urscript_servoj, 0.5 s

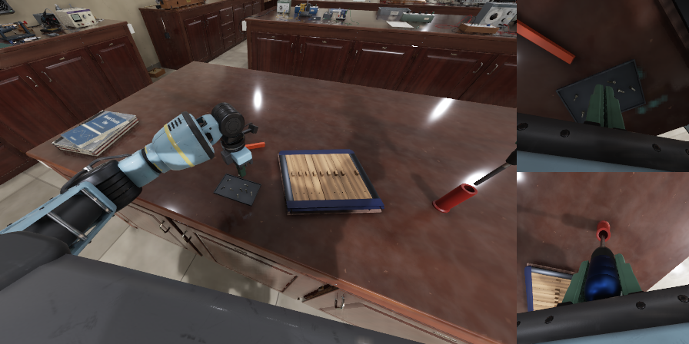R joints 127 47 -77 42 -100 106 -136, 607 -531 272, 0 0 -100, -76 -65 0, 35. L joints 89 27 -59 84 66 -98 5, 570 150 62, 0 -11 -99, -69 -72 8, 2. Torso joints 384. Base. Head 12 50. Camera 199 15 522, 63 13 -76, 20 -98 0
servoj([2.2124, 0.8149, -1.3449, 0.7379, -1.7529, 1.8582, -2.3678]) # right
rq_move(174) # right
servoj([1.5554, 0.4653, -1.0276, 1.4745, 1.1495, -1.7080, 0.0832]) # left
rq_move(251) # left
set_torso([0.384])
set_base([0.000, 0.000, 0.0000])
set_head([0.2019, 0.8659])

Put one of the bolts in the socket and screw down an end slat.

servoj([2.2150, 0.8152, -1.3446, 0.7388, -1.7534, 1.8606, -2.3672]) # right
rq_move(197) # right
servoj([1.4382, 0.3284, -0.8145, 1.3792, 1.1680, -1.5597, 0.9319]) # left
rq_move(247) # left
set_base([0.000, 0.000, -0.0002])
